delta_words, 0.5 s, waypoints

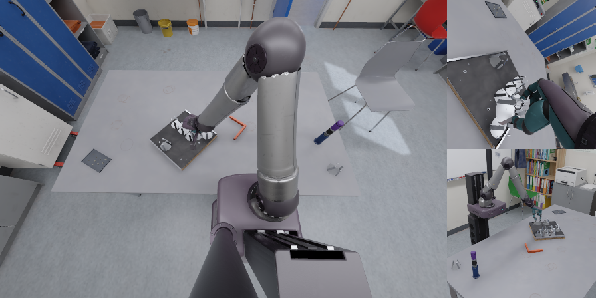R -151 676 417, 12 95 29, -92 0 39, 23, tips 15 20 124, 15 72 125, 6 45 63, -10 43 56, -22 42 51. Base. Camera 849, 0 91 41, 100 0 0

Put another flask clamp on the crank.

R right 1 down 5 away 1 ccw 43 tipleft 1 close 15t501511498i501490498m500500500r499500500l501499501 B500500500
